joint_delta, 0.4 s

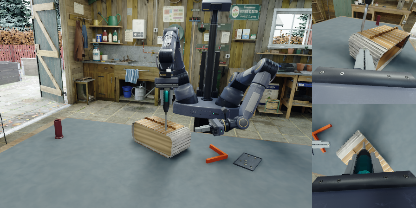R joints -15 35 -17 76 -8 62 -17, 575 -210 278, 15 6 -99, 36 -93 -1, 31. L joints 5 65 4 92 87 54 21, 542 -48 138, 23 -95 -19, -97 -24 0, 2. Torso joints 532. Base. Camera 1608 -47 567, -94 -20 -28, -21 98 3

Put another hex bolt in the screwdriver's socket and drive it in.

R499495499508499496500469 L500500500500500500500498 B500500500
